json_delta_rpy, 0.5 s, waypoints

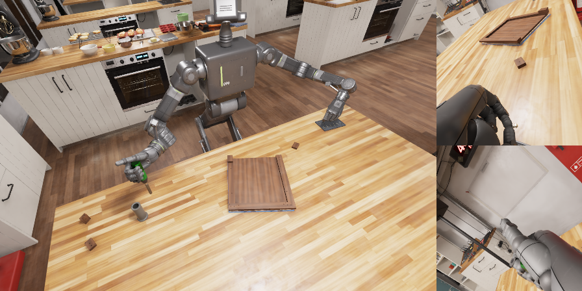R 495 -572 309, 99 -15 0, -15 -99 0, 0, tips 65 95 80, 22 47 76, 5 45 76, -12 44 76, -30 50 78. L 341 457 58, -14 -19 -97, -54 84 -9, 0, tips 18 -40 106, 19 -53 107, 7 -45 63, -10 -43 56, -22 -41 51. Base. Camera 1011 -471 850, -68 25 -69, 41 91 -7

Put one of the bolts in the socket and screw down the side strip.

{"right": {"position": {"x": 9.8, "y": 175.1, "z": 42.0}, "rotation": {"roll": 0.1, "pitch": 0.3, "yaw": 14.2}, "thumb": {"thumb_x": -1.4, "thumb_y": 0.4, "thumb_z": -0.4}, "index": {"index_x": 0.2, "index_y": 0.0, "index_z": -2.5}, "middle": {"middle_x": 0.0, "middle_y": 0.4, "middle_z": -3.6}, "ring": {"ring_x": 0.0, "ring_y": -0.1, "ring_z": -2.2}, "little": {"little_x": 0.1, "little_y": 0.6, "little_z": -0.1}}, "left": {"position": {"x": 52.0, "y": -170.1, "z": 45.4}, "rotation": {"roll": -22.1, "pitch": 26.1, "yaw": -0.9}, "thumb": {"thumb_x": 0.9, "thumb_y": -6.0, "thumb_z": -3.2}, "index": {"index_x": 1.2, "index_y": 5.7, "index_z": -3.2}, "middle": {"middle_x": 0.0, "middle_y": -0.1, "middle_z": 0.6}, "ring": {"ring_x": -0.1, "ring_y": -0.2, "ring_z": -0.2}, "little": {"little_x": 0.5, "little_y": 0.0, "little_z": 0.8}}, "base": {"forward": 0.0, "left": -0.1, "turn_left": 0.0}}
